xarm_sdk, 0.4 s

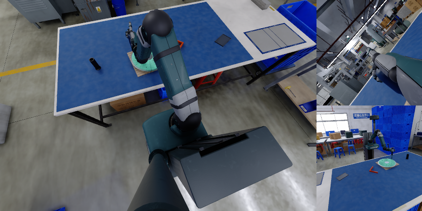R 750 150 242, 68 73 7, 73 -68 -2, 0, tips 65 95 80, 22 46 78, 5 45 78. Base. Camera -7 155 733, 34 -12 -93, -33 -95 0
arm.set_servo_cartesian([750.4, 150.5, 241.8, -19.2, -85.7, -114.1])
arm.set_gripper_position(0)
arm.move_thumb(65.1, 95.4, 79.5)
arm.move_index(21.6, 45.5, 77.9)
arm.move_middle(4.7, 45.2, 78.3)
base.move(0.0, 0.0, 0.0)

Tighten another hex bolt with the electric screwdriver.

arm.set_servo_cartesian([746.8, 165.2, 228.9, -19.5, -86.3, -112.7])
arm.move_thumb(63.5, 95.8, 79.6)
arm.move_index(21.7, 45.3, 72.3)
arm.move_middle(4.8, 45.2, 72.6)
